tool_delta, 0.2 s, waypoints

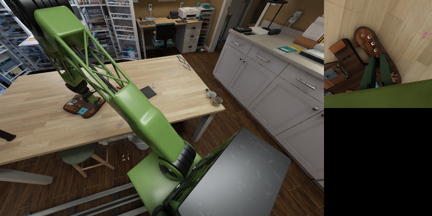R -535 697 590, 8 99 10, 81 0 -59, 12. Base. Camera 710, 0 78 63, 100 0 0

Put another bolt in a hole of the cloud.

R500501500501500499500 B500500500
